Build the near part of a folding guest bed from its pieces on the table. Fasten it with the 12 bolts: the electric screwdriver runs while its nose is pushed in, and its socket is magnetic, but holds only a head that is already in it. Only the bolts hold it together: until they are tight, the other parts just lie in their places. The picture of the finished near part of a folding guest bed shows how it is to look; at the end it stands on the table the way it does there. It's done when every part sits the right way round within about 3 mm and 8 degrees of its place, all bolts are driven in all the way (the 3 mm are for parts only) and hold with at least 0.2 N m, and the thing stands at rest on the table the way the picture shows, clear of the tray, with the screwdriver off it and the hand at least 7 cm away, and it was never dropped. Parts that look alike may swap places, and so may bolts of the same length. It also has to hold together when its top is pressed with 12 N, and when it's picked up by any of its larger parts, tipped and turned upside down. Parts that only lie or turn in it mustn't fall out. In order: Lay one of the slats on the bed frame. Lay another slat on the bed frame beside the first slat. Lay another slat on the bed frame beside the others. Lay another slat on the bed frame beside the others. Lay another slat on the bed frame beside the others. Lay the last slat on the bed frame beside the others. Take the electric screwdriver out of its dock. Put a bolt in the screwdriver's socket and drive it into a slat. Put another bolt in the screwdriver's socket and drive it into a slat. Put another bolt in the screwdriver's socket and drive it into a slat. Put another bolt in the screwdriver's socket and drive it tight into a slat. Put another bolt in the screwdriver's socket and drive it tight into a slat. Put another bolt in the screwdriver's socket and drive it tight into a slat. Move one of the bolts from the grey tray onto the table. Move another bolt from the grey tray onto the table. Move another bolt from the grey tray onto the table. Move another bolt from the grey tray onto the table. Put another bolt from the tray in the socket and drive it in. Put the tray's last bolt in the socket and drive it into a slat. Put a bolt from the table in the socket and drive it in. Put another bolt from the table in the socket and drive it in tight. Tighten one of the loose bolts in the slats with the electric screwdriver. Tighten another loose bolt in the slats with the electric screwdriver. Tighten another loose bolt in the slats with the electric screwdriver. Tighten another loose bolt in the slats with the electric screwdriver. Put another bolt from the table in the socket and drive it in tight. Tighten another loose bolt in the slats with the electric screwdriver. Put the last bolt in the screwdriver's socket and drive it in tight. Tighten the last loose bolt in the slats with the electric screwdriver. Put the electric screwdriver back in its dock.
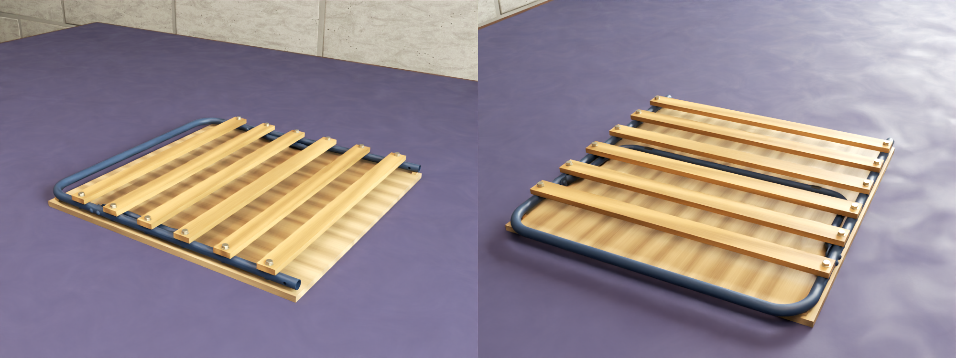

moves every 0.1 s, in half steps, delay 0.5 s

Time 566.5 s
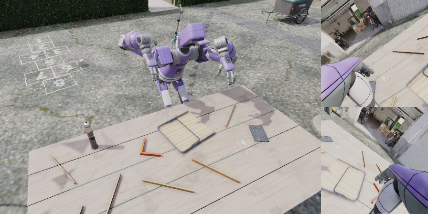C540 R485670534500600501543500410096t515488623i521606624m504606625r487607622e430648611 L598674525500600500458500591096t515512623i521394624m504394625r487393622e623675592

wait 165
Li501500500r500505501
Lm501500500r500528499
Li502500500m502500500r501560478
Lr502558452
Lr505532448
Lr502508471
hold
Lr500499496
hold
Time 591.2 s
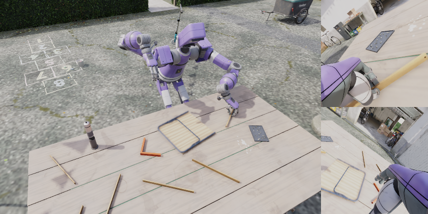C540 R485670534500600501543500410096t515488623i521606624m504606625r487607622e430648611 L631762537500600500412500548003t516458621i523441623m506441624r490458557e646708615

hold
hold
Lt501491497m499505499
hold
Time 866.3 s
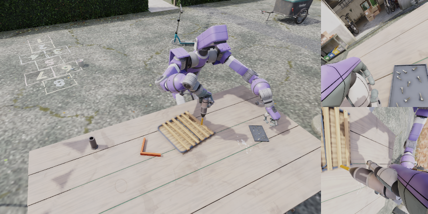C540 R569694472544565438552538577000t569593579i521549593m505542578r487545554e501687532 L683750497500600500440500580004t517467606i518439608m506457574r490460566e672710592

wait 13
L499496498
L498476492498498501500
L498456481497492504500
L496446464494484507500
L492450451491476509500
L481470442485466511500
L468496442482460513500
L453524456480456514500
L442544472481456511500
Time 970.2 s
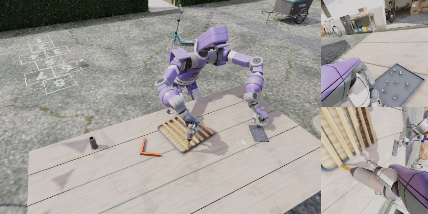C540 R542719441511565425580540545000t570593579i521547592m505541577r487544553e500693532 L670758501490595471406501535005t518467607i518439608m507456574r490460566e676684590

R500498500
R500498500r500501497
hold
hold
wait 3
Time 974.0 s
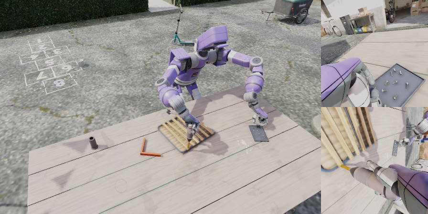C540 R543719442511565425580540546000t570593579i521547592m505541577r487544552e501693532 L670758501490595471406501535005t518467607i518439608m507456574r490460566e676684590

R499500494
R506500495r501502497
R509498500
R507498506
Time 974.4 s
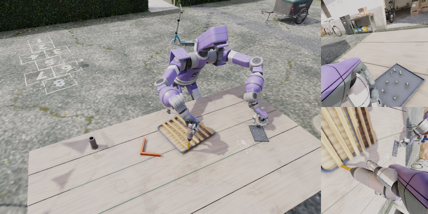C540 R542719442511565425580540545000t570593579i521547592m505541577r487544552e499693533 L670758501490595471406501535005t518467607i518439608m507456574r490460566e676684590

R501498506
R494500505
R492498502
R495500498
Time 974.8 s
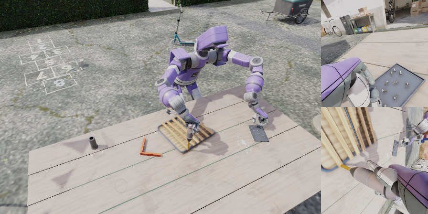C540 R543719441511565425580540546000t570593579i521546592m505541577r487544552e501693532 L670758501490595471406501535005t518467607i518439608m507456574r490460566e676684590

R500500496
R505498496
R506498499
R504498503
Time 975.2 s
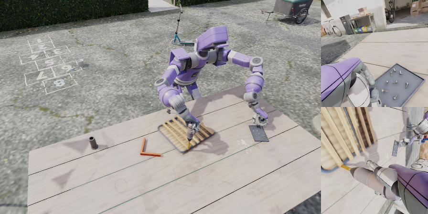C540 R542719442511565425580540545000t570593579i521546592m505541577r487544552e499693533 L670758501490595471406501535005t518467607i518439608m507456574r490460566e676684590

R500498504
hold
R498498501
Ri500497494
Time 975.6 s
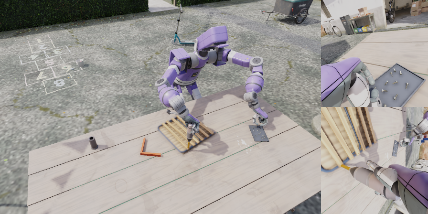C540 R543719442511565425580540546000t570593579i521546592m505541577r487544552e501693532 L670758501490595471406501535005t518467607i518439608m507456574r490460566e676684590

hold
hold
Re548566490
hold
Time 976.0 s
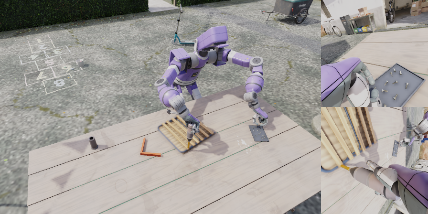C540 R543719442511565425580540546000t570593579i521546592m505541577r487544552e500693532 L670758501490595471406501535005t518467607i518439608m507456574r490460566e676684590

hold
hold
hold
hold
hold
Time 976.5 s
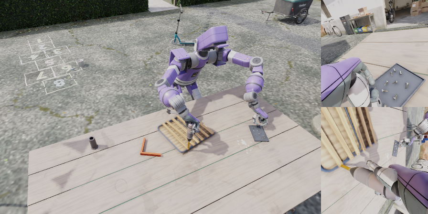C540 R544718442512564424579540546000t570593579i521546592m505541577r487544552e505700531 L670758501490595471406501535005t518467607i518439608m507456574r490460566e676685590

hold
hold
hold
hold
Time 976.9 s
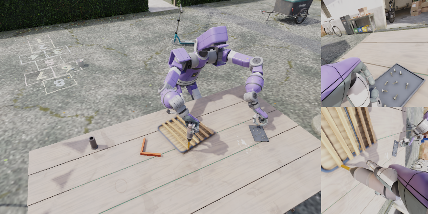C540 R542719442511565425580540545000t570593579i521546591m505541577r487544552e506702531 L670758501490595471406501535005t518467607i518439608m507456574r490460566e676684590

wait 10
R500500500
R500502500
R500506500
R499508498
R499508498
R499508498
R499510498
Ri500497493r500502497
hold
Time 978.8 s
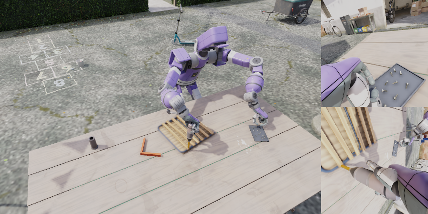C540 R543719442511565425580540546000t570593579i521546591m505541577r487544552e506702531 L670758501490595471406501535005t518467607i518439608m507456574r490460566e676684590

hold
hold
hold
hold
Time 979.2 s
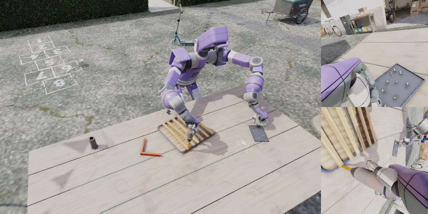C540 R543720442511565425580539546000t570593579i521546591m505541577r487544552e506702531 L670758501490595471406501535005t518467607i518439608m507456574r490460566e676685590

Ri500497493m501500493
hold
hold
Rr501502497
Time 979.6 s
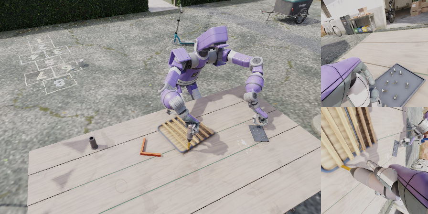C540 R543720442511565425580539546000t570593579i521545591m504541577r487544552e506702531 L670758501490595471406501535005t518467607i518439608m507456574r490460566e676685590

hold
hold
hold
hold
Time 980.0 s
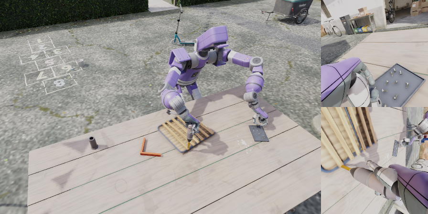C540 R543720442511565425580540546000t570593579i521545591m505541577r487544552e506702531 L670758501490595471406501535005t518467607i518439608m507456574r490460566e676685590

hold
hold
hold
hold
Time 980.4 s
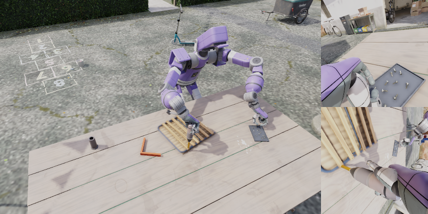C540 R543720442511565425580540546000t570593579i521545591m505541577r487544552e506702531 L670758501490595471406501535005t518467607i518439608m507456574r490460566e676685590

hold
R500504500
R500502500
R498498501
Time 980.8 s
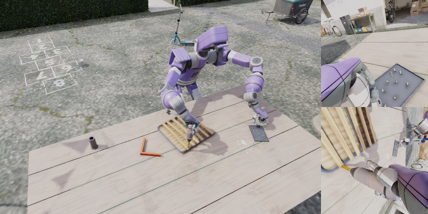C540 R543720442511565425580540546000t570593579i521545591m505541577r487544552e506702531 L670758501490595471406501535005t518467607i518439608m507456574r490460566e676685590

R498496501
R498496501
R498494501
hold
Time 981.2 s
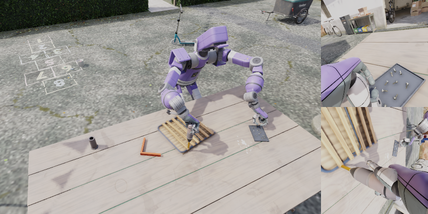C540 R543720442511565425580540546000t570593579i521545591m505541577r487544552e506702531 L670758501490595471406501535005t518467607i518439608m507456574r490460566e676685590

hold
hold
hold
hold
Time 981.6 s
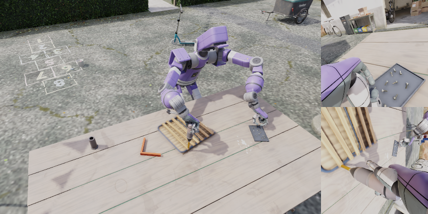C540 R542719442511565425580540546000t570593579i521545591m505541577r487544552e506701531 L670758501490595471406501535005t518467607i518439608m507456574r490460566e676685590

R501496502
R501492502
R498490501
R498490501
R501490502
R501490502
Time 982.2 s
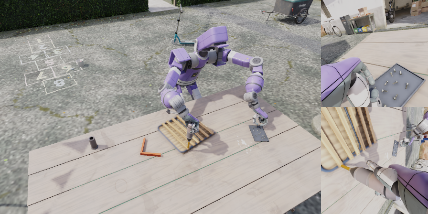C540 R542719442511565425580540545000t570593579i521545591m505541577r487544552e506701531 L670758501490595471406501535005t518467607i518439608m507456574r490460566e676684590

R503490501
R505488497
R509486496501500502500
R511488495
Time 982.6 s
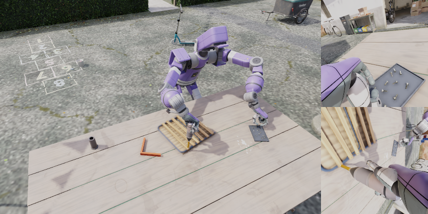C540 R542717442511565425580540545000t570593579i521545591m505541577r487544552e506700531 L670758501490595471406501535005t518467607i518439608m507456574r490460566e676684590

R509490496501500502500
hold
hold
hold
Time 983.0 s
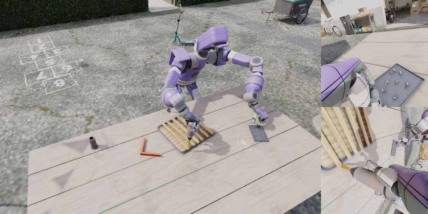C540 R543715441510565425580540546000t570593579i521545591m505541577r487544552e508699530 L670758501490595471406501535005t518467607i518439608m507456574r490460566e676685590

hold
hold
hold
hold
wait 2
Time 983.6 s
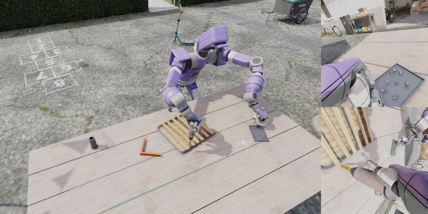C540 R544714440510565425579541545000t570593579i521545591m505541577r487544552e509698529 L670758501490595471406501535005t518467607i518439608m507456574r490460566e676685590

hold
hold
hold
hold
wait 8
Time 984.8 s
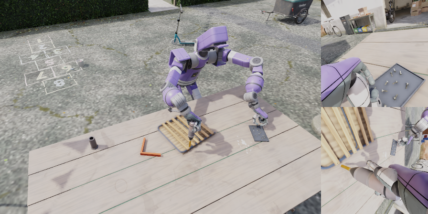C540 R544714440510565425579541545000t570593579i521545591m505541577r487544552e509698529 L670758501490595471406501535005t518467607i518439608m507456574r490460566e676685590

hold
hold
hold
hold
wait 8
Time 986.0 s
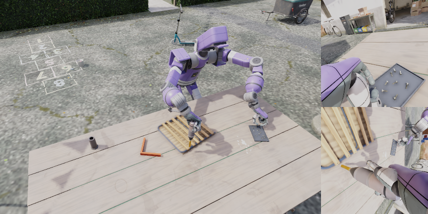C540 R544714440510565425579541545000t570593579i521545591m505541577r487544552e509698529 L670758501490595471406501535005t518467607i518439608m507456574r490460566e676685590

hold
hold
R499500503
R496504506
R493506508
R490508507
R492506506
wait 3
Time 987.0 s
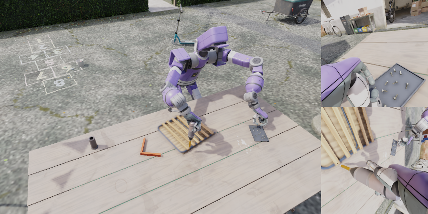C540 R544715441510565424579541545000t570593579i521545591m505541577r487544552e508699530 L670758501490595471406501535005t518467607i518439608m507456574r490460566e676685590

hold
hold
hold
hold
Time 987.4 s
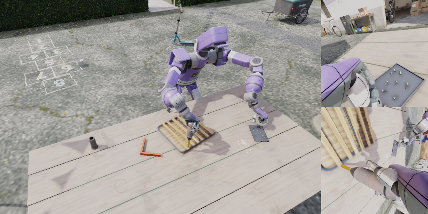C540 R543716442510565424579541545000t570593579i521545591m505541577r487544552e507700530 L670758501490595471406501535005t518467607i518439608m507456574r490460566e676685590

hold
hold
hold
hold
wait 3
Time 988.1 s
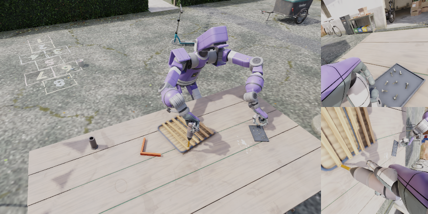C540 R543716442510565424579541545000t570593579i521545591m505541577r487544552e507700530 L670758501490595471406501535005t518467607i518439608m507456574r490460566e676685590

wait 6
R501500502
R501502502
R498502501
R498502501
hold
R501500502
hold
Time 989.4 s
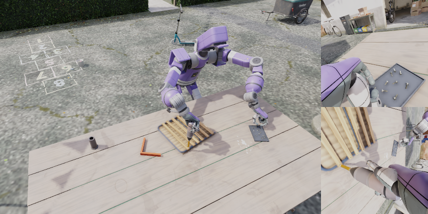C540 R543717442510565425579541545000t570593579i521545591m505541577r487544552e507700531 L670758501490595471406501535005t518467607i518439608m507456574r490460566e676685590

R501500502
hold
R499500503
R499500503
